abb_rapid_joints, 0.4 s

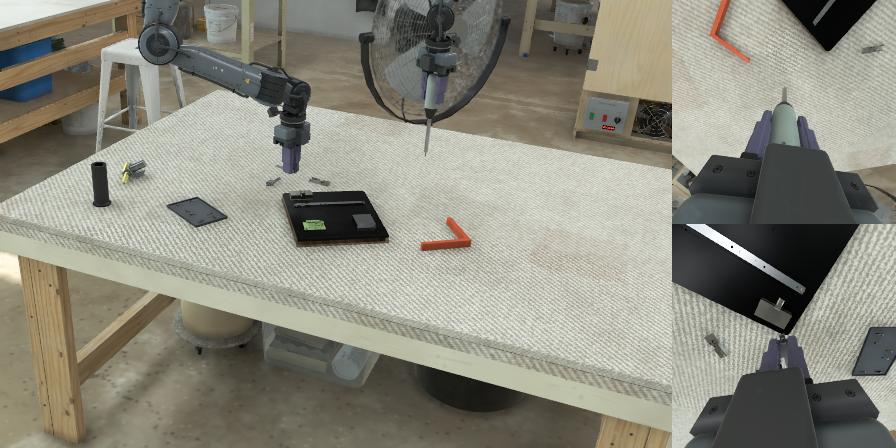R joints 1 15 -51 88 -39 -73 80, 249 -41 866, 0 -1 -100, 17 -99 1, 14. L joints 87 43 -117 98 -62 -7 54, 460 258 1071, 0 1 -100, -100 0 0, 35. Torso joints 681. Base. Camera 1729 -1243 1663, -65 61 -45, 66 75 6
T_ROB_R: MoveAbsJ [1.4,15.5,-51.0,87.9,-39.0,-73.4,79.9], vmax, fine, tool0;
T_ROB_R: g_MoveTo 14.3;
T_ROB_L: MoveAbsJ [86.6,42.6,-116.7,97.9,-61.9,-6.5,54.2], vmax, fine, tool0;
T_ROB_L: g_MoveTo 34.9;
Set_torso [681.1];
Set_base [0.0,0.0,0.0];

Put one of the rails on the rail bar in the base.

T_ROB_R: MoveAbsJ [1.1,15.7,-51.0,88.1,-39.0,-73.5,79.9], vmax, fine, tool0;
T_ROB_R: g_MoveTo 0.2;
T_ROB_L: MoveAbsJ [86.6,42.7,-116.7,98.1,-61.9,-6.4,54.4], vmax, fine, tool0;
T_ROB_L: g_MoveTo 0.4;
Set_base [53.2,44.9,0.2];
